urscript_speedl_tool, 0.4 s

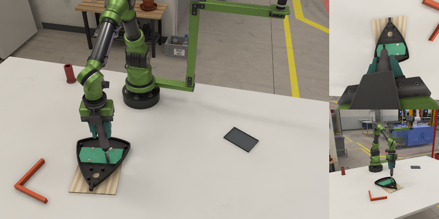R -203 702 669, 1 100 0, -100 1 -2, 34. Camera 878, 0 67 74, 100 0 0

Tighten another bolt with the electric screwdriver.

speedl(in_tool([0.000, 0.008, -0.150, 0.00, 0.00, 0.00]), a=5)
rq_move(255)
